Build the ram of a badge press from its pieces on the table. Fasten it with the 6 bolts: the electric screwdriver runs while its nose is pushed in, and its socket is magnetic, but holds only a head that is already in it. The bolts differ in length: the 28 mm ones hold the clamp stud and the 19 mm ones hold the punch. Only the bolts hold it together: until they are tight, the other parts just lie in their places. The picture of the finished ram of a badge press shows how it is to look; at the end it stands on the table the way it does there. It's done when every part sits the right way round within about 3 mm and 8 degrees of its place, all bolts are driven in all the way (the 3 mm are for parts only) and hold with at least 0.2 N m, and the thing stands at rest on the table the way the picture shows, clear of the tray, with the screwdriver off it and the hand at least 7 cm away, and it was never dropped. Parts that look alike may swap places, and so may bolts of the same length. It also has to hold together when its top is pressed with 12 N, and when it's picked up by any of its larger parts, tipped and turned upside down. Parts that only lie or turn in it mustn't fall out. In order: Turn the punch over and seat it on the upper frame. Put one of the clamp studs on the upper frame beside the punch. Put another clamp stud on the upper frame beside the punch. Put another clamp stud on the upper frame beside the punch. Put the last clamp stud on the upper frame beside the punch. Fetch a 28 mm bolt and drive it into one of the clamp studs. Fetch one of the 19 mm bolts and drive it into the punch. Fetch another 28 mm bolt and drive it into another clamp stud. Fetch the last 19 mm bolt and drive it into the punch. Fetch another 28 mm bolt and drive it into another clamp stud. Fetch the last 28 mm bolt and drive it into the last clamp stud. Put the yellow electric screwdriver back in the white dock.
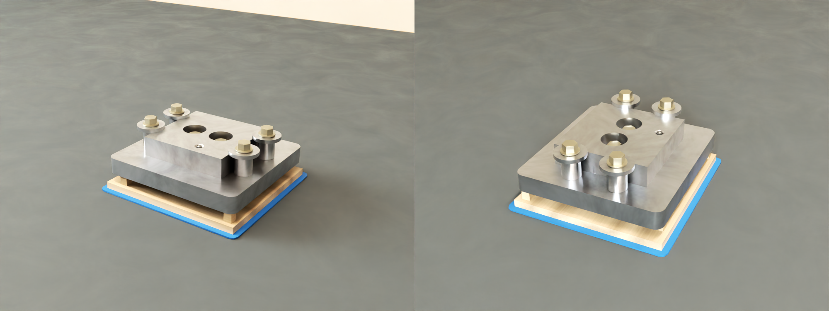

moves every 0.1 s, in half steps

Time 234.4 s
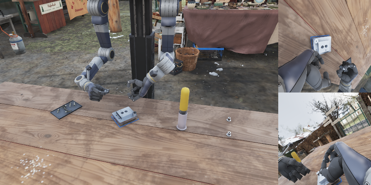C532 R457633460594521474482466408002t518534606i519557607m507545565r490542557l478541552e442620567 L483631465405517526494408539015t517474606i517432608m506457574r490459564l479460559e541620537

R507502493510500531500 L599496523491504473500l500501501
R507504493510500531500 L597500519491504473500r500501501
R505504493508500531500 L598504515489504471500
R505504493508500531500 L602506510489504471500
R505506493508500531500 L603504504489504471500
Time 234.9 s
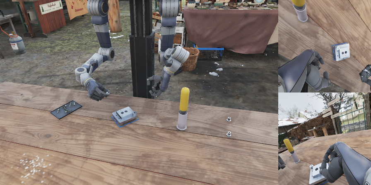C532 R458636458584550477492470405002t518534606i519557607m507545565r490542557l478541552e441620567 L510633469414543526472417548015t517474606i517432608m506457574r490460566l478461560e540620540

R507506493508500531500 L602504498490504469500
R507506493510500533500 L604508494490504469500
R507506493510500533500 L604510492488504469500
R507506493508500531500t500503499 L600510492488504469500
R507506493508500531500 L596508491488502469500
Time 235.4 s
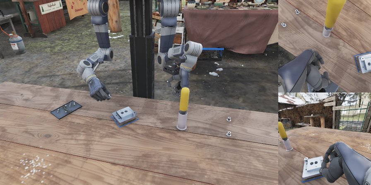C532 R459639456565574482500477403002t518534606i519557607m507545565r490542557l478541552e440620565 L539636468430568523453432556015t517474606i517432608m506457574r490460566l478461560e539620536

R505508493508500531500 L591508489489502471500
R507510493508500531500 L591510487489504471500
R507510493508500531500 L591514485488504469500
R507508495510500531500 L595518483488502469500
R507510495510500531500 L598520481488502469500
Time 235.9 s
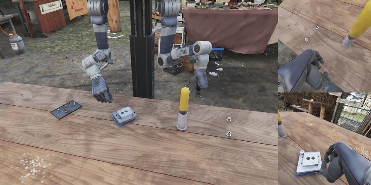C532 R460642454543589488505485401002t518534606i519557607m507545565r490542557l478541552e437620560 L562640464449585517440451563015t517474606i517432608m506457574r490460566l478461560e539620531

R507514493508500533500 L598520477488502469500
R509516491508500533500e482498468 L591520469488502469500
R509514491508500531500 L586520464488502469500
R505516493508500531500 L582524458489502471500
R507518495507500527500 L579526453489502471500i500501500
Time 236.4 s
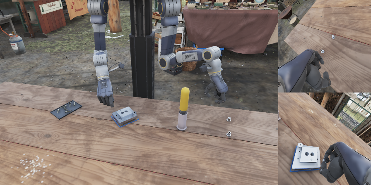C532 R462647451512599497508496400002t518534606i519557607m507545565r490542557l478541552e434619552 L591647454477597508431478569015t517474606i517432608m506457574r490460566l478461560e541620525

R506522497507500521500 L575530451489502471500
R504526500504500514500 L567534452489502473500
R500526500501500506500 L554532460489502477500
R500522502 L539528471492502483500
R498512504 L520520484495500489500
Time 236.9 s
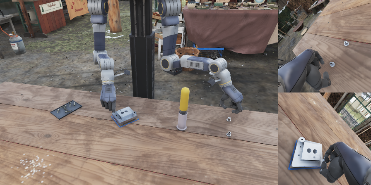C532 R462654451501600500508500400002t518534606i519557607m507545565r490542557l478541552e434619549 L609656443498600501430498571014t517474606i517432608m506457574r490460566l478461560e543619520

L507512491
R498500502
hold
hold
hold
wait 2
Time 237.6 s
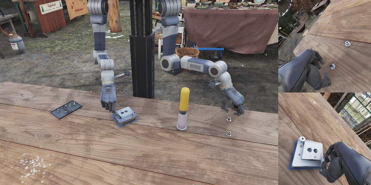C532 R462654451501600500508500400002t518534606i519557607m507545565r490542557l478541552e434619549 L610657442500600500429500571014t517474606i517432608m506457574r490460566l478461560e543619519

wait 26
Rt500503498
hold
hold
R498502500 L496502500
R498506500 L493506495
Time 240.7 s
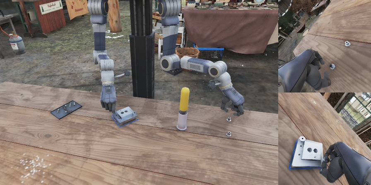C532 R462655451501600500508500400001t518535605i519557608m507545565r490542557l478541552e434619549 L609658441500600500429500571014t517474606i517432608m506457574r490460566l478461560e543619520

R498510500 L491514489
R498516502 L488520483
R498518502 L490524487
R498518502 L493524495
R498512502 L496518500
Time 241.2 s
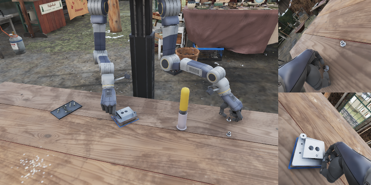C532 R462659450501600500508500400001t518535605i519557608m507545565r490542557l478541552e434619550 L607664438500600500429500571014t517474606i517432608m506457574r490460566l478461560e543619519

R498506500 L498512502
L500504504
hold
Rt500502499 L500498502
Ri500497499 Lt500498500i500503500
Rt500501500i500499500 Lt501495500i501505500
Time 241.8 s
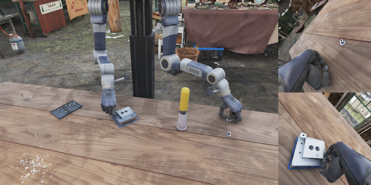C532 R462660450501600500508500400001t518535605i519557608m507545565r490542557l478541552e434619550 L608665438500600500430500571014t517474606i517433608m506457574r490460566l478461560e543619519

Rt500499500i500501500 Li501505500
Rt500498500i500502500
R500500502t500497501i500502500 Lt500498500i500502500
Rt500498500
Lt499501500i500502499l500500499
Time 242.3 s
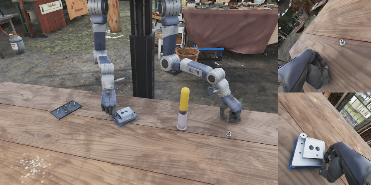C532 R462660450501600500508500400005t518532606i519559608m507545565r490542557l478541552e434619550 L608665438500600500430500571006t518468606i518438608m506457574r490460566l478461560e543619519

Rt500501499i500501500 Lt500499499i501504498m500500497r500500497l501499498
Rt500499500i500503500 Ll501500497
Rt500494502i499511500m500499504r500500502l500499502 Lt500498499i500504499m500500497r500500497l501499497
Rt499493502i498512500m500500506l500500503 Lt500498500i500503500m500500497r500500497
Rt500495501i498511500m500500506r500499506l500498505 Lt500498500i500503500m500500497r500500497l500500498
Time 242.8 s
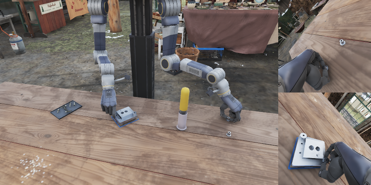C532 R462660450501600500508500400014t518527607i518568607m507544568r490542559l478541554e434619550 L608665438500600500430500571003t518467605i519442607m506457570r490460562l479460556e543619519

Rt500497500i499503500m500500505 Lt500497499i500503499m500500497r500500497l500500498
Rt500499499i500499500m500499504r500500503l500500502 Li500503499m500500497l500500498
Rt500501499i500499500r500499503l501500502 Lt500497499i500504499m500500497r500499498l500499498
Rt500504498i500497499m500500499r500500501l501500500 Ll500499498
Rt500505499m500500497r500500497l501500498 Lm500499498
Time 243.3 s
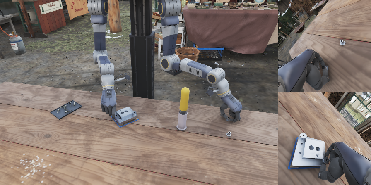C532 R462660450501600500508500400016t518526606i517571607m507543574r490540565l479539558e434619550 L608665438500600500429500571001t518466606i518443607m506456566r490459559l479460553e543619519

Rr500500497 Li501504498r499499499l500499499
Rm500500497r500500497l501500498
Ri500499500m500500497r500500497l500500498 Lr500499499
Rt500495501i500500501m500500503r500500502l500500502 Lr500499499
Rm500500505r500500505l500499504 Lt500497499i500504499
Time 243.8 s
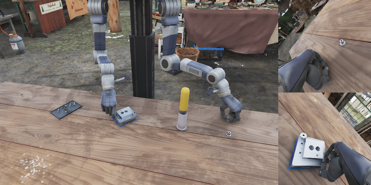C532 R462660450501600500508500400012t517529605i517568607m507543570r490541561l479540555e434619550 L608665438500600500429500571001t518466606i519444607m506455564r490458557l479459552e543619519

hold
Rr500500503
Ri500500501
hold
hold
hold
hold
hold
hold
hold
hold
hold
Ri499501500
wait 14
Li501504498
hold
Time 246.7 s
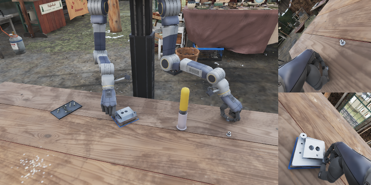C532 R462660450501600500508500400016t517525606i517569607m507544574r490540566l479539559e434619550 L608665438500600500430500571001t517466606i519444608m506456564r490458557l479459552e543619519

Ri500500501
hold
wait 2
Ri499501501
R498498502 L498498502
R498494504 L498492502
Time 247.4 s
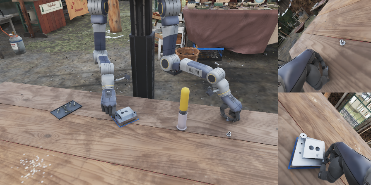C532 R462659450501600500508500400016t518525606i517569609m507544574r490540566l479539559e434619550 L607665438500600500429500571001t517466606i519444608m506456564r490458557l479459552e543619519

R496488504 L498480500
R496480502i500500499 L498462500
R498474502 L489454507500500504500
R496466502500500498500 L474454517503500510500
R495464505497500494500 L457460529506500513500
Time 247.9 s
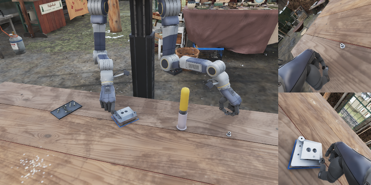C532 R461653451502600499508499400016t518525606i517569608m507544574r490540566l479539559e434619549 L603655440496600501430496571001t517466606i519444608m506456564r490458557l479459552e542619519

R493464505497500488500 L442466541506498519500
R493468509496498480500 L431470546509498523500
R489474511493498473500 L425470549511498525500
R485480514490500469500 L421470547511498527500
R485482514492500469500 L418472544509498529500
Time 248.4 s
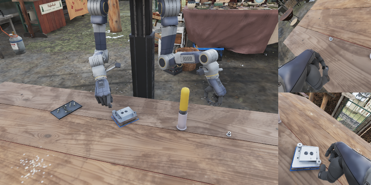C532 R459646453524597493508491401016t518525606i517569608m507544574r490540566l479539559e435620555 L583647453474596509431475568001t517466606i519444608m506456564r490458557l479459552e540620526

R485482512492500469500 L416474540509498529500
R485484512490500469500 L413476532511498529500
R485486514491500471500 L412478526511498529500
R485488514493500471500 L414480524511498529500
R483488512492500469500 L414484526511498529500
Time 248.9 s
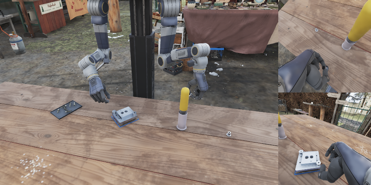C532 R457641455550585486504482402016t518525606i517569608m507544574r490540566l479539559e438620562 L559641461450585517439452563001t517466606i519444608m506456564r490458557l479459552e539620531

R485490512492500469500 L412490524511498529500
R487490512492500469500 L410492523509498529500
R487490512492500469500 L406490523509498527500
R487490512490500469500 L406488523511496527500
R489492511490500469500 L408488521511496529500
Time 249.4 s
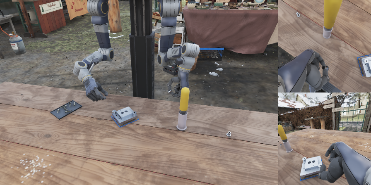C532 R454638458572566480497474404016t518525606i517569608m507544574r490540566l479539559e440620565 L533638467430568522452433556001t517466606i519444608m506456564r490458557l479459552e539620537

R487492512493500471500 L407488517509498529500
R487492512493500471500 L405488515509498527500
R487492512492500469500 L403488511509498527500
R489494511492500469500 L402490507509498529500
R489494511492500469500 L402492503511498529500
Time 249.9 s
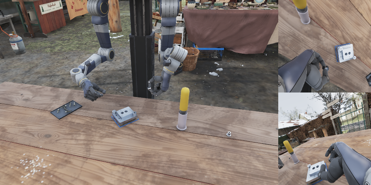C532 R451635460588541476489469406016t518525606i517569608m507544574r490540566l479539559e441620566 L506634470415546526471418548001t517466606i519444608m506456564r490458557l479459552e540620541

R487496512490500469500 L403492497509498527500
R489496511490500469500 L405494493509496527500
R489496511492500469500 L404496489509496527500
R491496511493500471500 L404496485509496525500
R495496509493500473500 L401498483509496525500
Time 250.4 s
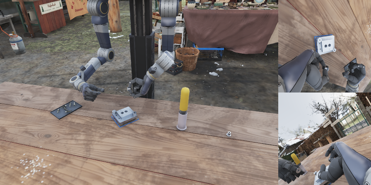C532 R448633463596513473479466408016t518525606i517569608m507544574r490540566l479539559e441620565 L479632467406521527491409539001t517466606i519444608m506456564r490458557l479459552e541620538

R503496506493500477500 L401500481507496525500
R512496503494500483500 L403502479507498523500
R520498500497500488500 L413504482507498521500t501496499i501504498
R522500499 L430502488504496516500
R518498500 L451500494501496510500
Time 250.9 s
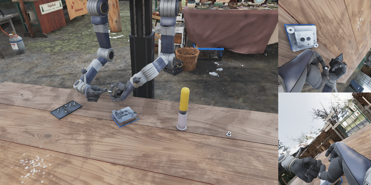C532 R451632463596500473475466409016t518525606i517569608m507544574r490540566l479539559e441620565 L457632463404502527507406533001t518466607i519444608m506456564r490458557l479459552e540620530

R512496501 L472500499500498504500
L488500501t500496498
hold
hold
hold
hold
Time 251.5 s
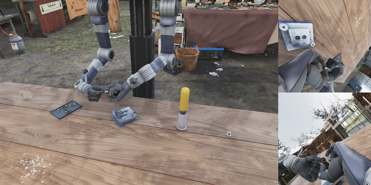C532 R453632463596500473475466409016t518525606i517569608m507544574r490540566l479539559e441620565 L453632463403501526508406533001t518465607i519444608m506456564r490458557l479459552e539620529

Lt501496498
hold
hold
hold
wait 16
Li500505497
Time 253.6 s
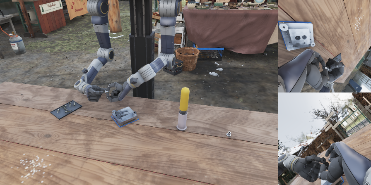C532 R453632463596500473475466409016t518525606i517569608m507544574r490540566l479539559e441620565 L453632463403501526508406533001t518465606i519444608m506456564r490458557l479459552e539620529

R504498500
R508498497
R514498496
R516498496
R518498498
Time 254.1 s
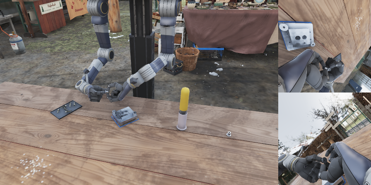C532 R455632462596500473475466409016t518525606i517569608m507544574r490540566l479539559e441620565 L453632463403501526508406533001t518465606i519444608m506456564r490458557l479459552e539620529

R518500500
R514500500
R508498499
R504498500
Lt500496498
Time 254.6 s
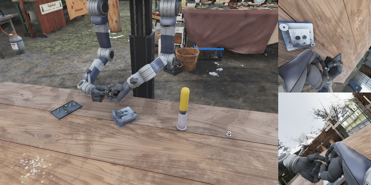C532 R458632461596500473475466409016t518525606i517569608m507544574r490540566l479539559e441620566 L453632463403501526508406533001t518465606i519444608m506456564r490458557l479459552e539620529

hold
Rt500505500i501495500
hold
Ri501495500
Ri500496500
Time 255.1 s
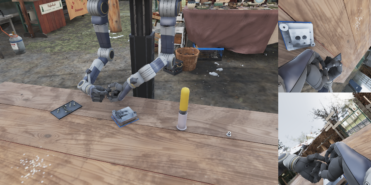C532 R458632461596500473475466409010t518529606i518564608m507544574r490540566l479539559e441620566 L453632463403501526508406533001t518465606i519444608m506456564r490458557l479459552e539620529

Rt500501500
Rt500501500
Rt500499500i500498500
Rt500502499i501496499m500500498r500500498l500501499
Ri501495498m500500497r500500497l500500497
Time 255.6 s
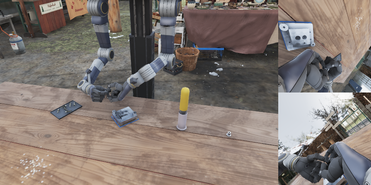C532 R458632461596500473475466409007t518531606i518561608m507544574r490540566l479539559e441620566 L453632463403501526508406533001t518465606i519444608m506456564r490458557l479459552e539620529

Rt501503499m500500497
Rt500503499i500496498m500500497r500500497l500500497
Rm500500497r500500497l500501498
Ri501496499m500500497l501501498
Rt500502500m500500497r500500497l500501498
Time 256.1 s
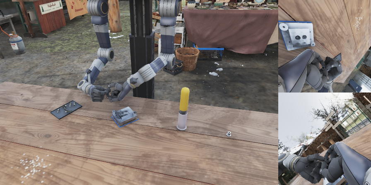C532 R458632461596500473475466409002t518534605i518558607m507544569r490540561l479540555e441620566 L453632463403501526508406533001t517465606i519444608m506456564r490458557l479459552e539620529

Rm500500497
Ri500496499m500500497r500501498l500501498
Rt500502499i500495498m500501498r500501498
Rl500501499
Rm500501499r500501499
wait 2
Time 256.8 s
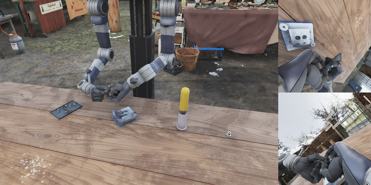C532 R458632461596501473475466409002t518535605i518558608m507545564r490542558l479541552e441620566 L453632463403501526508406533001t517465606i519444608m506456564r490458557l479459552e539620529

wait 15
Rt501502500
hold
hold
Lt501497499i501503498
Rt500502499 Lt500499500i500501500
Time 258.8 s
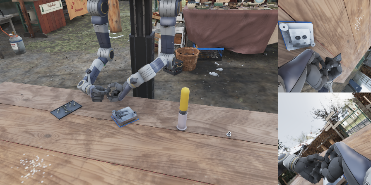C532 R458632461596501473475466409002t518535606i518558608m507545564r490542558l479541552e441620566 L453632463403501526508406533001t517465606i519444608m506456564r490458557l479459552e539620529

Lt500501500i500499500
Lt500503500i500498500
Lt500504500i499497499
Lt500503500
Lt501500500i499497500m500501503r500500502l500501502
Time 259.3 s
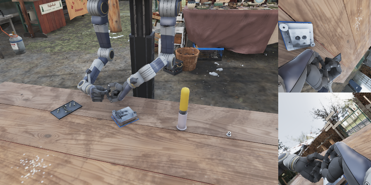C532 R458632461596501473475466409002t518534606i518557608m507545564r490542558l479541552e441620566 L453632463403501526508406533005t517469606i518441608m506456564r490458557l479459552e539620529

Lm500501506r500501504l500502503
Lt500504500i499493500m500501507r500502506l500501505
L508498501m500500503r500502506l500501505
L518498498m500500502
R496498502 L527496493t500503500i500497500m500500503r500500503
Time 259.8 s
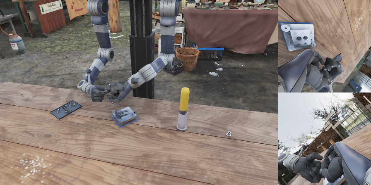C532 R458632461596500473475466409002t518534606i518557608m507545564r490542558l479541552e441620566 L455632462403501526508406533012t517472606i517434608m506457571r490460564l479461558e539620529

R494498503 L539496489l500500501
R492500501498498504500 L557498491498502496500i500499500
R494500499497494510500 L572500496495502491500
R497500494494490517500 L585500502492502485500
R503500488493488523500 L591498508490504481500
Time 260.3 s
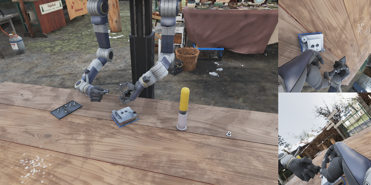C532 R456632460597507477481462409002t518534606i518557608m507545564r490542558l479541552e439620563 L472632461404508527502407536015t518474606i517432608m506457574r490460566l479461559e540620532

R506500483493486529500 L598494509489506477500
R510500481492484531500 L600492509487506473500
R512500479492484531500 L597494507487506471500
R512502479492484533500 L597498501487508471500
R512502481492484533500 L598500495487508471500
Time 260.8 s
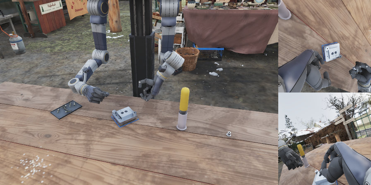C532 R459634456595530488503454411002t518534606i518557608m507545564r490542558l479541552e433619554 L496632462409531528484413546015t518474606i517432608m506457574r490460566l479461559e540620533

R512502481492484533500 L599504488486506469500
R512502481492484533500 L599508486486506469500
R512502482492484531500i501496498 L599508484486506469500
R512504482492484531500 L598504479487506471500
R514506482492484533500 L597502473485506472500
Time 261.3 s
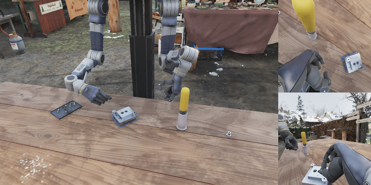C532 R461636450580559499534453419002t518534606i519557608m507545564r490542558l479541552e427617544 L526635458425560527463428558015t518474606i517432608m506457574r490460566l479461559e540620527

R516508482492484533500 L595508471484506470500
R516508484492484531500e478484466 L593514471486506469500
R514508484492484531500 L589514470487506471500
R512508482492484533500 L585514470487506471500
R514508484490484533500 L585514466487506471500
